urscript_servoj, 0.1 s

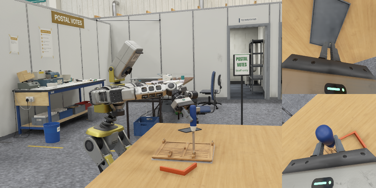R joints 97 28 -91 64 -124 67 -121, 709 -237 223, 70 -20 -69, -28 -96 0, 33. L joints 72 76 -78 98 -93 85 -90, 411 409 46, -1 -4 -100, -92 38 0, 11. Torso joints 312. Base. Camera 1326 -1593 529, -56 82 -12, 83 56 -4
servoj([1.6979, 0.4935, -1.5886, 1.1156, -2.1598, 1.1719, -2.1149]) # right
rq_move(179) # right
servoj([1.2556, 1.3195, -1.3616, 1.7068, -1.6176, 1.4820, -1.5794]) # left
rq_move(230) # left
set_torso([0.312])
set_base([0.000, 0.000, 0.0000])

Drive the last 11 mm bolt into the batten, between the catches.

servoj([1.6993, 0.4952, -1.5880, 1.1201, -2.1609, 1.1739, -2.1124]) # right
rq_move(200) # right
servoj([1.2374, 1.3291, -1.3753, 1.7190, -1.6615, 1.4621, -1.5752]) # left
